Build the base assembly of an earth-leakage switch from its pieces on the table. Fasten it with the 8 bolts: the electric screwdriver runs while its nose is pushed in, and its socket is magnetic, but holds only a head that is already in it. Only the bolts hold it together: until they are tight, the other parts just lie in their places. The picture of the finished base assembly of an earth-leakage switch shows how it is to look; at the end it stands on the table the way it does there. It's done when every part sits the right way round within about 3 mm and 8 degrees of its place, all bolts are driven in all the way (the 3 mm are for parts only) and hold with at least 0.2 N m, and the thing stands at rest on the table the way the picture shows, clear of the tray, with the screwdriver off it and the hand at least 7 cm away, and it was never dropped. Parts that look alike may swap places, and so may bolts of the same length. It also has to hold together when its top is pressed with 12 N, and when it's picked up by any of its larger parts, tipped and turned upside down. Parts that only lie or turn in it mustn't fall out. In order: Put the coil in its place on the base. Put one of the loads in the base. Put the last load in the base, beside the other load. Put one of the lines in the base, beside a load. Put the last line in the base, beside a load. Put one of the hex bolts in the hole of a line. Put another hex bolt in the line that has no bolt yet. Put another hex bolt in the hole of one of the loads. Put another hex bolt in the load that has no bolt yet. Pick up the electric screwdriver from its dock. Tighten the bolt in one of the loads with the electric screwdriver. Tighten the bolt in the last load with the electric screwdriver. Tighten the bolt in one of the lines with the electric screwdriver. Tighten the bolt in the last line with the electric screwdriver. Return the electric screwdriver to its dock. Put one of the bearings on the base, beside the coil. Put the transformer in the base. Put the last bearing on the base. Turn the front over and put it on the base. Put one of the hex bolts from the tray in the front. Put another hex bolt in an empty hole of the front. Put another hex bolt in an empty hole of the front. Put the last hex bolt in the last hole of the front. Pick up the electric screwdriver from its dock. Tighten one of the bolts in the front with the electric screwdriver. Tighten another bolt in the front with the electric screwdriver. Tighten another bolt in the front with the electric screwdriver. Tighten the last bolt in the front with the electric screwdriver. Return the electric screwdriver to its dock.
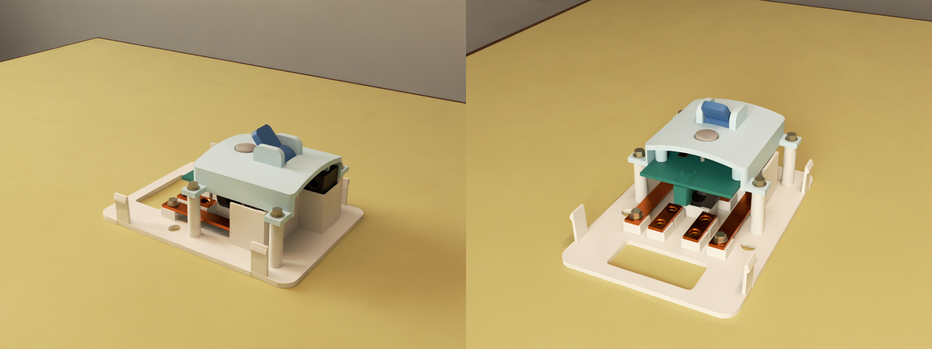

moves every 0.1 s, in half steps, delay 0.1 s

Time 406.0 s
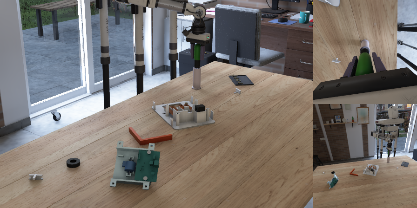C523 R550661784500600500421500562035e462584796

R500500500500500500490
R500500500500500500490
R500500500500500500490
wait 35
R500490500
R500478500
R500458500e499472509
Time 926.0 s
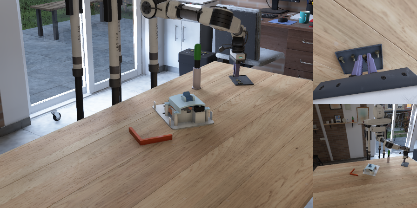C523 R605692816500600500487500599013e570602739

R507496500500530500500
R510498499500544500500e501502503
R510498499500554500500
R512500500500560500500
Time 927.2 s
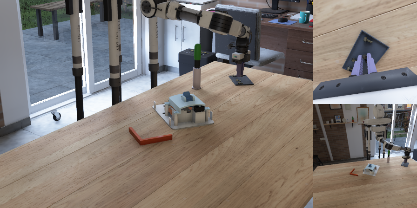C523 R610694816500600500566500575013e570608740

R500514500500500500500
R500510500e502500504
R500508500
hold
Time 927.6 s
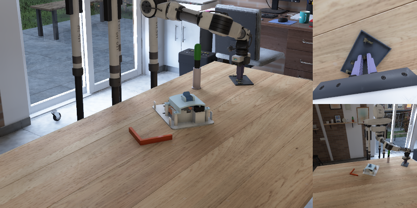C523 R610697816500600500566500575013e570609740

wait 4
R500500500500500500514
R500500500500500500507
hold
hold
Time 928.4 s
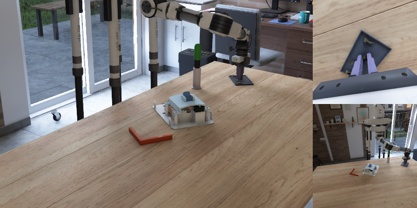C523 R610697816500600500566500575027e570609740

R500496500
R500490500
R500484500
R500478500
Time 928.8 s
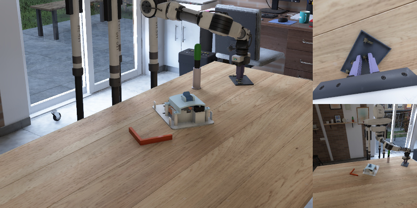C523 R610696816500600500566500575020e570608740

R500478500
R500482500
R500488500
hold
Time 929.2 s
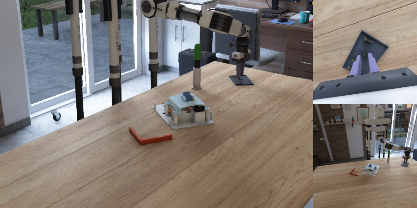C523 R610692816500600500566500575020e570606739

hold
R500500500
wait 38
R500494500
R500484500
R499476502498500496500
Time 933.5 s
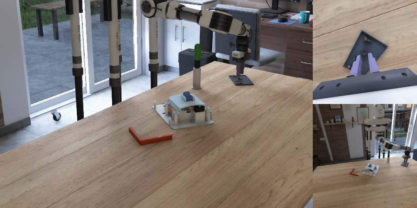C523 R610691816500600500566500575020e570606739

R498468503493502492500e507468504
R495470504486500485500
R493480505480500479500
R493490508476500473500
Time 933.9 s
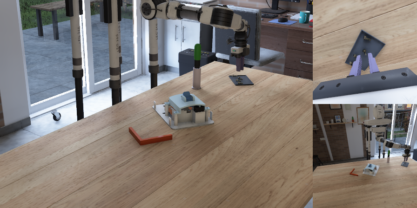C523 R609685816506600494567500575020e571600740

R493498508475500472500
R493498508473500471500
R491498508473500471500
R491496508473500471500
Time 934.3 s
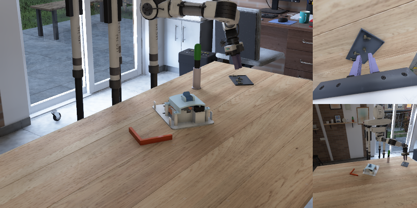C523 R607683818529592474567500575020e578595752

R492496507473500471500
R491498508475500472500
R491500508476500473500
R491508508479500476500
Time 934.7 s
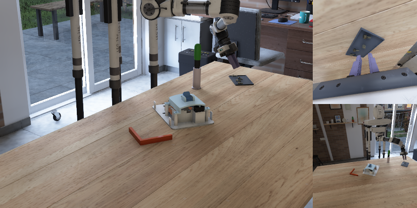C523 R606683819545579459567500575020e582595763

R494520506484500484500e515518555
R496526502492500491500
R497522501
R499516502498500499500
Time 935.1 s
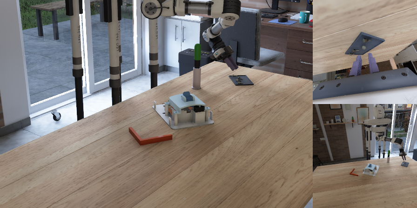C523 R604686821555567451567500575020e585598774

hold
hold
hold
hold
hold
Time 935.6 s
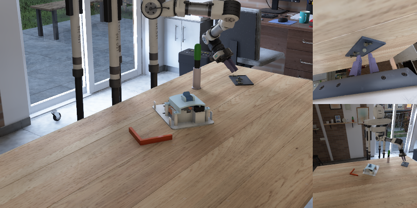C523 R604688821556567450567500575020e585600775

hold
hold
hold
R500504500
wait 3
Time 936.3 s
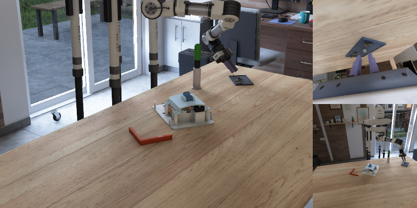C523 R604689821556567450567500575020e585600775

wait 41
R502502497
R507506492500498500500
R514510487500494500500
R522516482500492500500
R522520478500494500500
